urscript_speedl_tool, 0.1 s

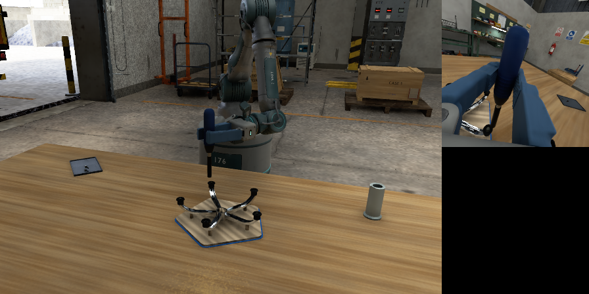R -49 297 941, -85 0 -53, -53 1 85, 28. Base. Camera 1265, 0 34 94, 100 -1 0

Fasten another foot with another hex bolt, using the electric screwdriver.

speedl(in_tool([0.001, 0.005, 0.000, 0.00, 0.00, 0.00]), a=5)
rq_move(255)
set_base([0.000, 0.000, 0.00])
